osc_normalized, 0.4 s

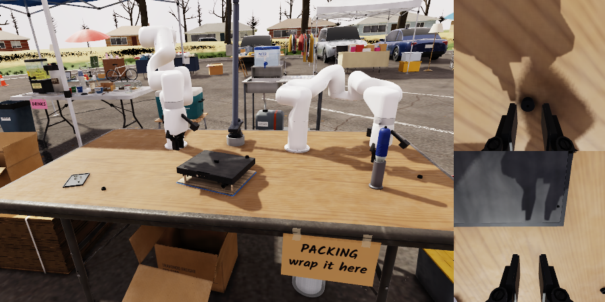R 423 -170 150, 0 -1 -100, 95 -31 1, 22. L 249 656 45, -1 0 -100, 71 -71 0, 28. Camera 1441 247 524, -91 -19 -36, -19 98 -5

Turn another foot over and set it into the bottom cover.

[0.000, 0.000, 0.000, 0.000, 0.000, 0.000, 0.51, -0.005, 0.008, -0.081, 0.000, 0.000, 0.000, 0.37]
